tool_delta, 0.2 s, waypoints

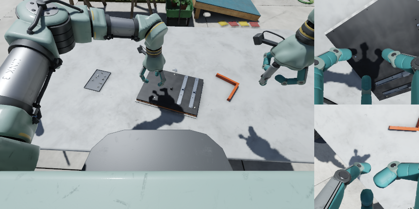R 344 338 290, 0 100 0, 90 0 43, 10, tips 0 0 147, 17 10 108, -17 10 109. L -13 494 440, -1 100 -1, 31 1 95, 56, tips 0 36 146, 31 -18 146, -31 -18 146. Base. Head 0 59. Camera 1366, 0 86 52, 100 0 0

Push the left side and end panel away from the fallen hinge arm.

R500500500500500500501i500500500m500500500 L442519519499500500500t500500500i500500500m500500500 B500500500
